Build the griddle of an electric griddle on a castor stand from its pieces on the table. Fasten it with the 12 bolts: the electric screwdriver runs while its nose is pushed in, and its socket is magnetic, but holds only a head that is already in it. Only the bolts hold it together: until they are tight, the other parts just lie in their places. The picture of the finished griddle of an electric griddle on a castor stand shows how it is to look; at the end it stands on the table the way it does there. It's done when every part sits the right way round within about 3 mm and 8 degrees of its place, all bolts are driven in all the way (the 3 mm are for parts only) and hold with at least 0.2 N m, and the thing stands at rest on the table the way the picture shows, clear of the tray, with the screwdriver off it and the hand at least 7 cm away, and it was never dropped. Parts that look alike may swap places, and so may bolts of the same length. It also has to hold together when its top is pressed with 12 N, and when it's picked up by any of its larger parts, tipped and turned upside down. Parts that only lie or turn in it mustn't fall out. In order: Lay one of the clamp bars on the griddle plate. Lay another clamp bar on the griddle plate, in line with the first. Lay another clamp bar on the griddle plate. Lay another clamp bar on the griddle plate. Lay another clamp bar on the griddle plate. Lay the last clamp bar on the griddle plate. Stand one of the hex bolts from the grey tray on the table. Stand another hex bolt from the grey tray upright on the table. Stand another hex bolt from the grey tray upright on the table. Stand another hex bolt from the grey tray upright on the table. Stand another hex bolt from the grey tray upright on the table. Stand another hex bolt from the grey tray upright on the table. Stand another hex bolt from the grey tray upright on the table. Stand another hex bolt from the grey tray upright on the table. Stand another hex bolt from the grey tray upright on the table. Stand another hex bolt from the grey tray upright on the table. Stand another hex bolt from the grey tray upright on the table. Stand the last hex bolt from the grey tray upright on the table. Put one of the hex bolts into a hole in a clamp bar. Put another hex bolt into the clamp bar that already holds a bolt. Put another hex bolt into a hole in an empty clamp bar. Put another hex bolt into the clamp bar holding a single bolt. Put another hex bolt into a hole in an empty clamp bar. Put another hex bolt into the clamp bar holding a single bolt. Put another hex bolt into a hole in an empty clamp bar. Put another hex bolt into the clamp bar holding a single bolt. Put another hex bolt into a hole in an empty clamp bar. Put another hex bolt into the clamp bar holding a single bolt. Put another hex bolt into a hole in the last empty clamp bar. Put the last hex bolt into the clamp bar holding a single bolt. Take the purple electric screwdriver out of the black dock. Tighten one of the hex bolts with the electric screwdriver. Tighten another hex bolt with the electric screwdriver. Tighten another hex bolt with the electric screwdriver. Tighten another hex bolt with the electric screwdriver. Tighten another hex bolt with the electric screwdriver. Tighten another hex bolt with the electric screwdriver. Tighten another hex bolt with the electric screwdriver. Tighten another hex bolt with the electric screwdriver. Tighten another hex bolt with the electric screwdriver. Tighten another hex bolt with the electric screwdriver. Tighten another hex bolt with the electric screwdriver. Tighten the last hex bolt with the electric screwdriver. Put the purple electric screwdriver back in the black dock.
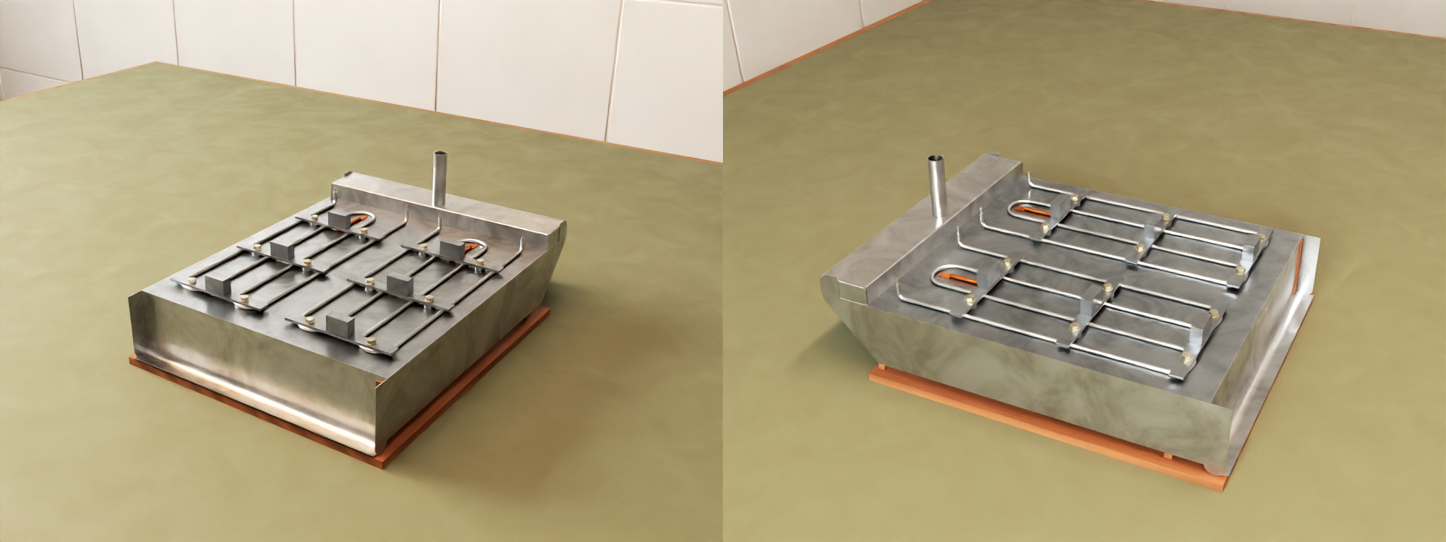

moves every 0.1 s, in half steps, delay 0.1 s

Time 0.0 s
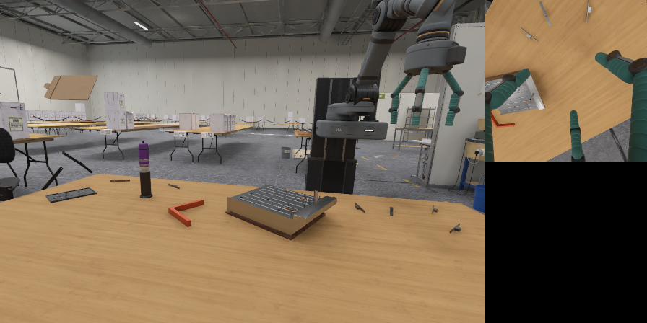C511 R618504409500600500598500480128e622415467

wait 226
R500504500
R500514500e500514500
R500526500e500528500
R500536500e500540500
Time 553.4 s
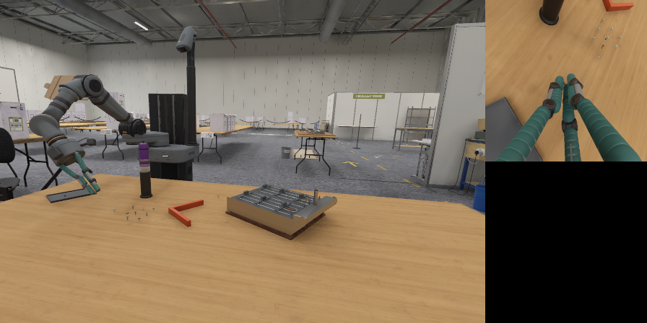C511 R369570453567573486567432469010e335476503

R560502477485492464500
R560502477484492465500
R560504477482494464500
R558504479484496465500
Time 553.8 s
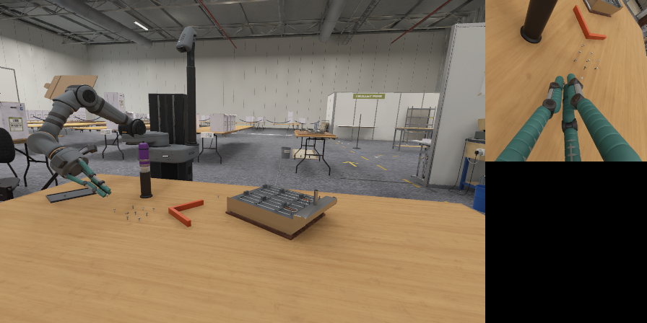C511 R382571448585551484548414482010e332489496

R554504481484496468500
R549504484485496474500
R540504487488498479500
R524508491492500484500
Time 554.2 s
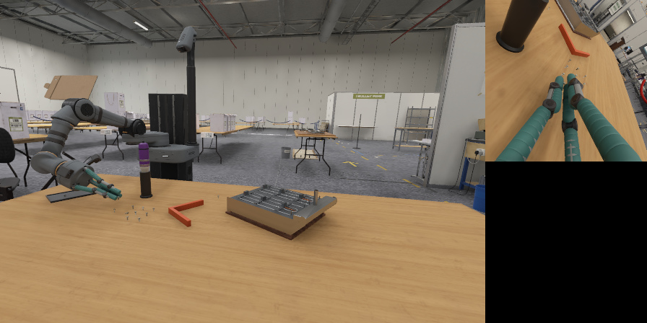C511 R392572444594531482530405493010e334501490

R512518494496500492500
R507522498498500496500
R503522500
R500518500
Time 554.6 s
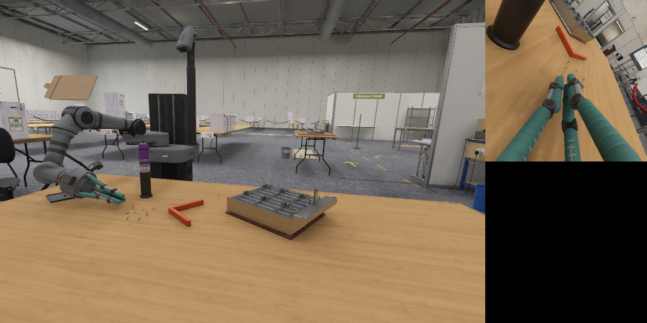C511 R394576443595526482526403496010e334508488

R498512499
R500506500
hold
hold
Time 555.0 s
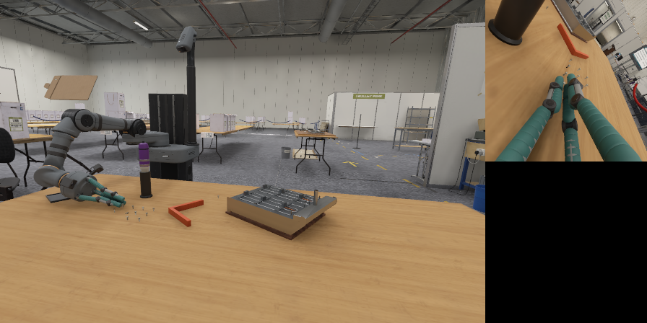C511 R394577443595526482526403495010e334509488

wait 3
R500502500
R500504500
hold
R500502500
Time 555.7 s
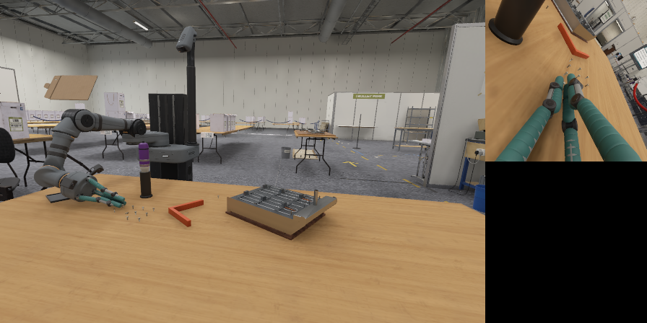C511 R394578443595526482526403495010e334509488

R500504500
hold
R500500500
hold
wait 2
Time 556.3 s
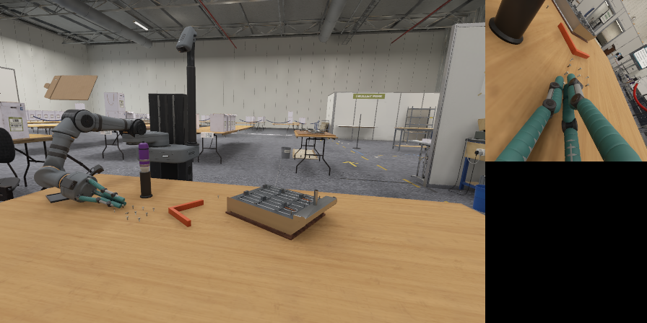C511 R394578443595526482526403495010e334510488

hold
hold
hold
R500500500500500500504
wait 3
R497500500
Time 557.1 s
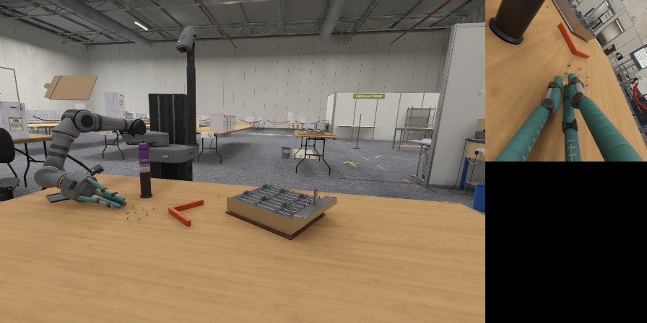C511 R394578443595526482526403495014e334510488

R494498501
R489496502
R485492504
R485488504500500500520
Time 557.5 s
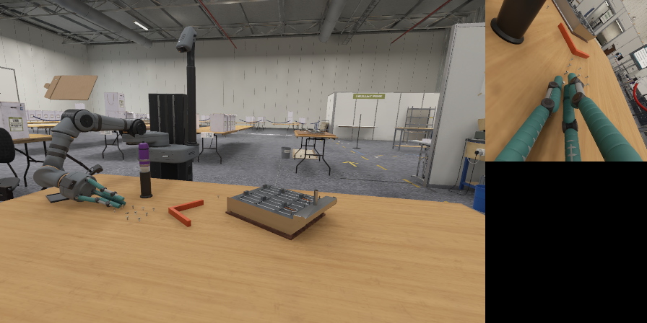C511 R392578444595526481526403495014e333509489

R488482503
R490482503
R494486501
R496492499
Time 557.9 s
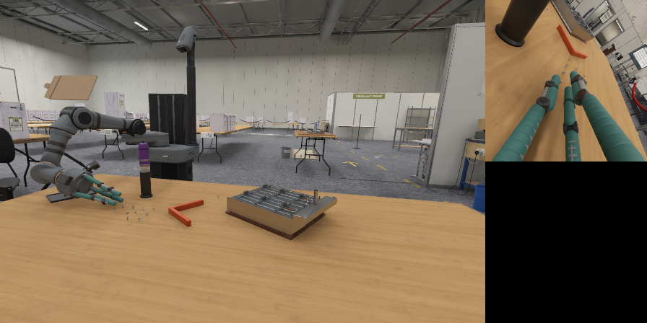C511 R390574444595526481526404495033e331506490

hold
hold
hold
hold
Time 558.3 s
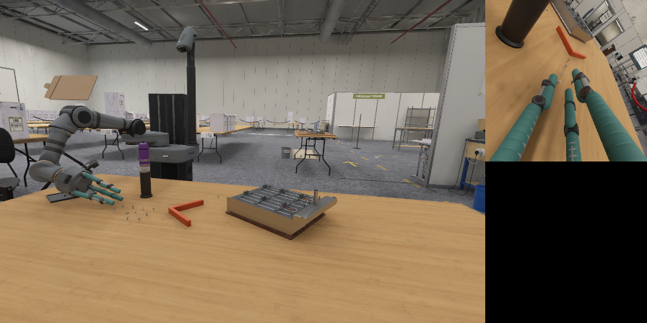C511 R389574444595526482526403495034e331506490

hold
hold
hold
hold
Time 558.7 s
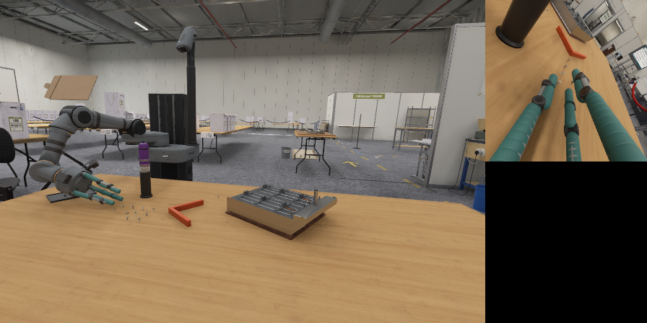C511 R389574444595526482526403495034e331506490

hold
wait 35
R500494500
R500488500
R499484502499500502500
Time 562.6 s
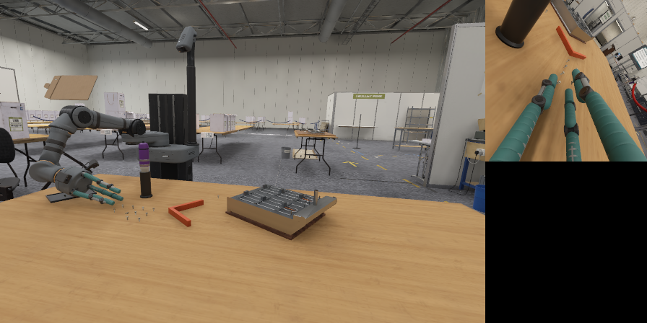C511 R389573444595526482526403495034e331505490

R496484502498498503500
R490486503492496507500
R486494505487496510500
R482498507482494514500
